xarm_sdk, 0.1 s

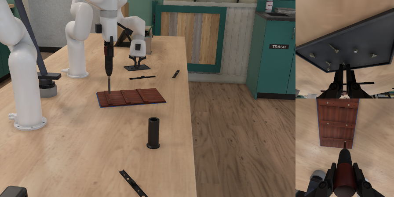R 333 -68 252, -1 1 -100, 41 -91 -1, 34. L 391 510 34, 0 -42 -91, 100 9 -4, 6. Camera 629 -1479 593, -8 93 -37, 100 9 2
right.set_servo_cartesian([333.2, -68.0, 252.0, -179.3, 0.6, 24.1])
right.set_gripper_position(328)
left.set_servo_cartesian([390.5, 509.8, 33.6, -177.6, 24.7, 96.1])
left.set_gripper_position(58)

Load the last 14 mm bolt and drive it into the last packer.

right.set_servo_cartesian([333.2, -68.0, 253.2, -179.3, 0.7, 24.1])
right.set_gripper_position(0)
left.set_servo_cartesian([390.4, 509.7, 33.8, -177.6, 24.7, 96.1])
left.set_gripper_position(98)
